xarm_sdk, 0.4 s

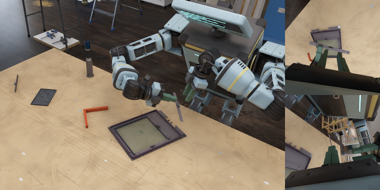R 413 -50 192, -66 68 -32, -14 31 94, 0. L 427 20 251, 13 -28 -95, 70 71 -11, 30. Base. Camera 1369 431 989, -66 -46 -59, -59 81 4
right.set_servo_cartesian([413.4, -49.9, 191.9, 108.7, -6.4, -137.8])
right.set_gripper_position(0)
left.set_servo_cartesian([427.1, 19.9, 250.7, -173.3, 16.4, 137.3])
left.set_gripper_position(228)
base.move(0.0, 0.0, 0.0)

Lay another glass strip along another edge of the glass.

right.set_servo_cartesian([412.2, -39.4, 194.3, 107.0, -6.3, -135.4])
left.set_servo_cartesian([427.7, 18.4, 247.2, -173.3, 16.5, 137.3])
base.move(-0.1, 0.1, 0.0)
